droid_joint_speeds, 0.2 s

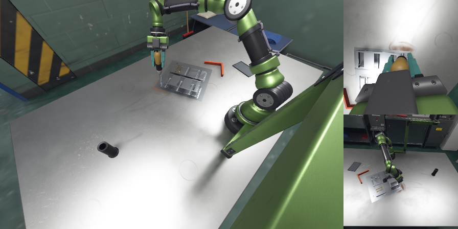R joints 7 49 32 60 -35 105 -146, 482 150 158, -27 30 -91, 76 65 -1, 37. Camera 31 455 531, 39 -35 -85, -66 -75 0

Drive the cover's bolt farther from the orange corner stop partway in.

[0.00, 0.00, 0.00, 0.01, 0.01, -0.02, 0.01, 0.71]
